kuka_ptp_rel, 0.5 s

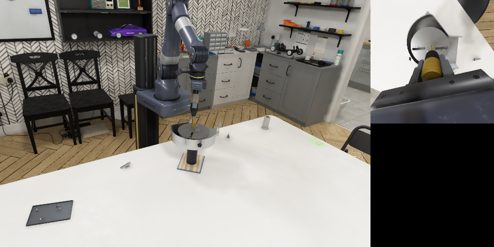R joints 20 23 93 -1 64 -67, 439 -138 327, -1 -1 -100, -74 68 0, 36. Torso joints 585. Base. Camera 1184 -895 776, -64 61 -46, 67 74 5

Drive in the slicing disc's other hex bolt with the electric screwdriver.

PTP_REL {A1 -1.12, A2 1.86, A3 -7.76, A4 0.03, A5 5.92, A6 1.06}
GRIP(0.0)
